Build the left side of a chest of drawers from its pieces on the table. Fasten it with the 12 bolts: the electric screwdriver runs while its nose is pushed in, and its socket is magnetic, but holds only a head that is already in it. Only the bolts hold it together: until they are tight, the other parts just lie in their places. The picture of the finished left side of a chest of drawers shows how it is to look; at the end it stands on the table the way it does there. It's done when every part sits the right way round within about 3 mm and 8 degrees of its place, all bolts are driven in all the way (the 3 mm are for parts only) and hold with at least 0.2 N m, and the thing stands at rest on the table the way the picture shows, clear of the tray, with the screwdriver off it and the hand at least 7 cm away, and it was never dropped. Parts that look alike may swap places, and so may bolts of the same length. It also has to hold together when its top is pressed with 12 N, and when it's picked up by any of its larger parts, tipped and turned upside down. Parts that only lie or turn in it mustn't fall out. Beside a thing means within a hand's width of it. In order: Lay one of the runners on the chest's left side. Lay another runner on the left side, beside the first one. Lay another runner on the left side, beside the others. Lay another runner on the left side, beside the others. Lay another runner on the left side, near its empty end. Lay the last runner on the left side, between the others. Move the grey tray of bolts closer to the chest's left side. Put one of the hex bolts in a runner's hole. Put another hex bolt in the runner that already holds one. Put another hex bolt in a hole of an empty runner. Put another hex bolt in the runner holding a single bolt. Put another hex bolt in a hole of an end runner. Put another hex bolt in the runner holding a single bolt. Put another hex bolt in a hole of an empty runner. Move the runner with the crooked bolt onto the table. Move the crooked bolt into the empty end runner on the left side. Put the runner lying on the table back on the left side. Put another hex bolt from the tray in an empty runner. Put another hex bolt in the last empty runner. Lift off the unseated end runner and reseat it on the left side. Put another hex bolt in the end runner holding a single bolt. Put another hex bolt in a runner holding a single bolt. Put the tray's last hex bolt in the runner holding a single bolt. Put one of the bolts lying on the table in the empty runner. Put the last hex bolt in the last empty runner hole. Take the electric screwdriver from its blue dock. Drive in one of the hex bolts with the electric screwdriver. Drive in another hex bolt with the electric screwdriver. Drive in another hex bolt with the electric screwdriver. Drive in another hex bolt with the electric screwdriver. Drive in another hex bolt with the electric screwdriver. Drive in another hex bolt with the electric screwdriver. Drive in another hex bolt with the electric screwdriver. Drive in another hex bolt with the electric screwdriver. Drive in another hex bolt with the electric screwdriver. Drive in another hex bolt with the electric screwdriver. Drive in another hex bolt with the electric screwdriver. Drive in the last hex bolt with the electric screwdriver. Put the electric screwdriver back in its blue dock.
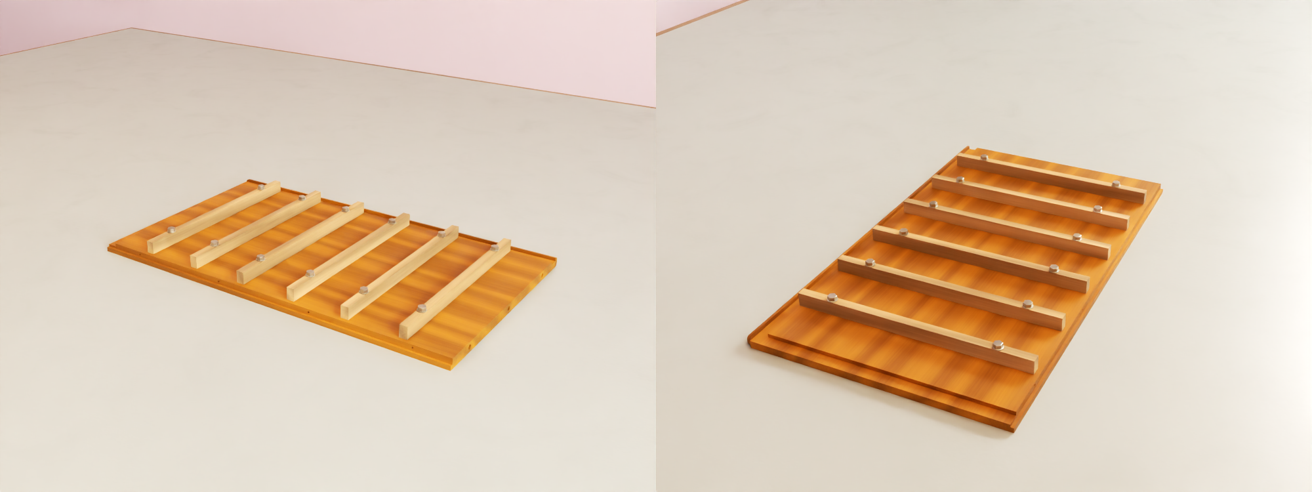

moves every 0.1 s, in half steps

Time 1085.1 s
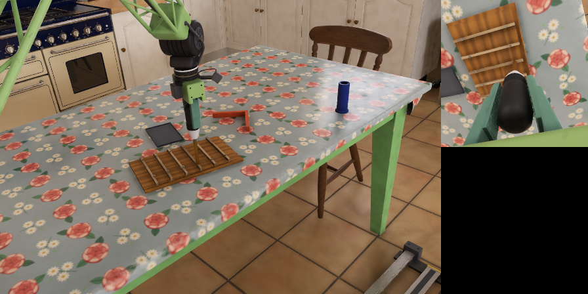C530 R471625492500600501544501410036e438490408

hold
R500522500
hold
hold
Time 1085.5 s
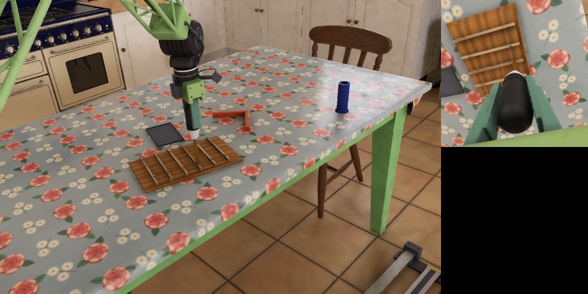C530 R471625492500600501544500410036e438490408

hold
hold
hold
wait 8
R499520504498500498500
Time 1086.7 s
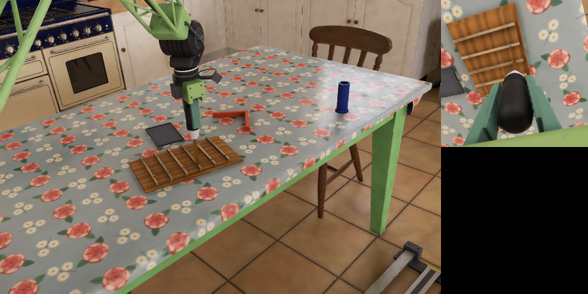C530 R471625492500600501544501410036e438490408

R495518509493500497500
R490516516489500496500
R486514525485500494500
R485514531483500493500
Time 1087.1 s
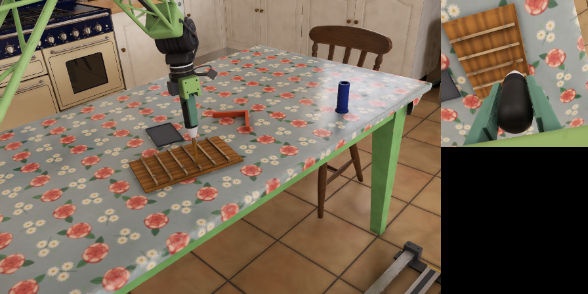C530 R469625496506599488544487411036e435495413

R485514531485500492500
R485514531487500494500
R485516531489500494500
R484516529489500496500
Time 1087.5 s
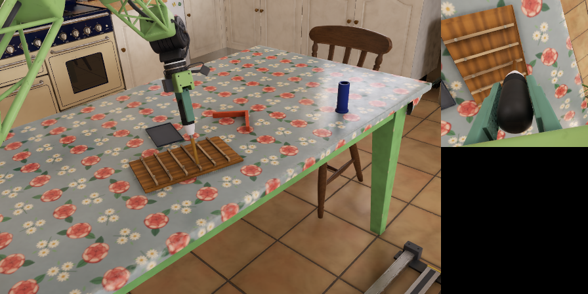C530 R467626501514595471541468415036e431505423

R486514525493500497500
R491510518498500500500
R496504511502500502500
R497496505
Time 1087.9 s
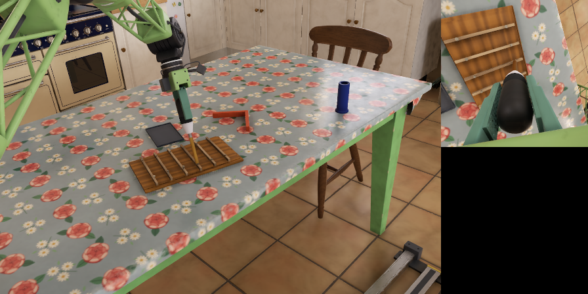C530 R466626503517592466540462417036e428512428

R498490500
R495480495507500503500
R491470491511500506500
R485466480518500509500
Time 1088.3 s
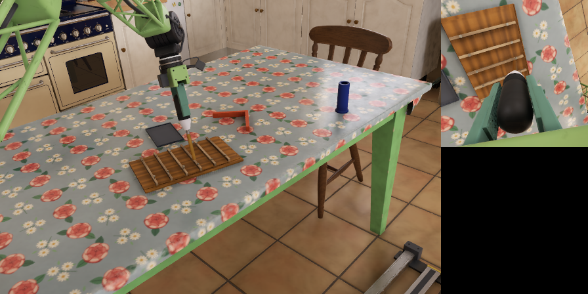C530 R465623503514595471541468415036e428506424

R482470464524500512500
R479474455528500514500
R476478453531500515500
R480488463527500514500
